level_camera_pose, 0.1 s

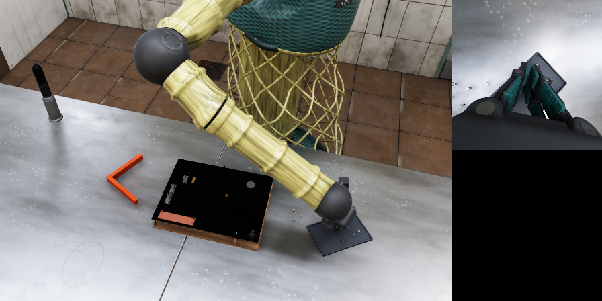R 306 971 662, 32 87 38, 77 0 -64, 7. Base. Camera 1762, 0 73 69, 100 0 0
R577743416532587538577500436007 B500500500

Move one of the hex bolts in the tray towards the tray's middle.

R576743415532587538577500436011
